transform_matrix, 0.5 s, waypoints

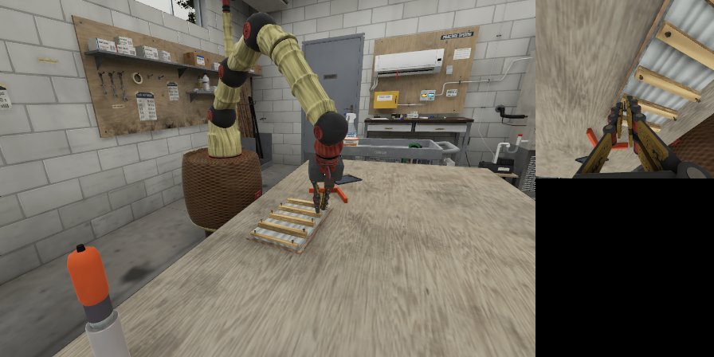R 557 -240 822, -15 37 -92, -93 -37 0, 6. Base. Camera 716 -967 1141, -41 86 -29, 91 42 -3
matrix: 0.341 -0.927 -0.154 0.557 -0.850 -0.374 0.370 -0.240 -0.401 0.005 -0.916 0.822; gripper: 0.006
base: 0.000 0.000 0.000

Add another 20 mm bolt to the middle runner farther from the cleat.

matrix: 0.343 -0.927 -0.152 0.557 -0.850 -0.375 0.370 -0.241 -0.400 0.002 -0.917 0.820; gripper: 0.004
